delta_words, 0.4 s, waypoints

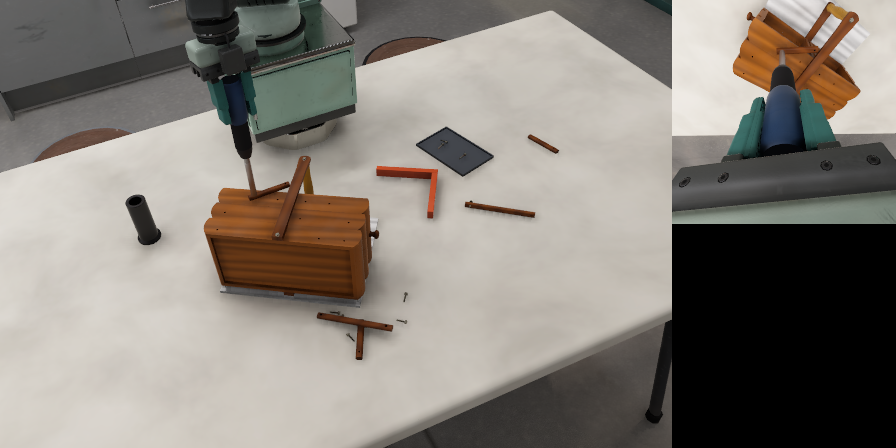R -204 582 855, 5 99 -13, 85 3 53, 35. Camera 920, -5 70 71, 100 8 0

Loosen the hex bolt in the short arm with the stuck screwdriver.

R right 0 tipaway 0 close 35
